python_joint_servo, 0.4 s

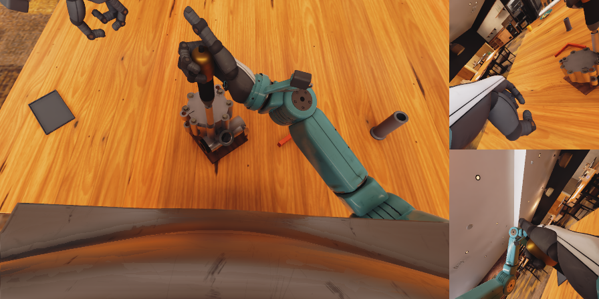R joints 22 13 -39 109 112 -35 17, 356 94 348, -49 82 29, 87 48 14, 0, tips 68 94 79, 21 38 82, 5 30 70. L joints 55 46 -28 93 75 -83 -22, 541 278 259, 1 0 -100, -66 75 0, 8, tips 18 -30 107, 18 -64 108, 7 -43 74. Torso joints 323. Base. Head 3 66. Camera 121 3 595, 40 2 -92, 4 -100 0
right.servo_j([0.392, 0.230, -0.678, 1.907, 1.952, -0.613, 0.298])
right.gripper.move(0.000)
right.move_thumb(0.068, 0.094, 0.079)
right.move_index(0.021, 0.038, 0.082)
right.move_middle(0.005, 0.030, 0.070)
left.servo_j([0.967, 0.805, -0.494, 1.621, 1.317, -1.452, -0.383])
left.gripper.move(0.008)
left.move_thumb(0.018, -0.030, 0.107)
left.move_index(0.018, -0.064, 0.108)
left.move_middle(0.007, -0.043, 0.074)
torso.move(0.323)
base.move(0.000, 0.000, 0.000)
head.move(0.044, 1.159)

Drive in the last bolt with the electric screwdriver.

right.servo_j([0.376, 0.221, -0.670, 1.884, 1.966, -0.633, 0.264])
right.move_thumb(0.064, 0.096, 0.080)
right.move_index(0.022, 0.038, 0.074)
right.move_middle(0.005, 0.033, 0.063)
left.servo_j([0.969, 0.803, -0.495, 1.618, 1.317, -1.453, -0.384])
left.move_thumb(0.018, -0.030, 0.106)
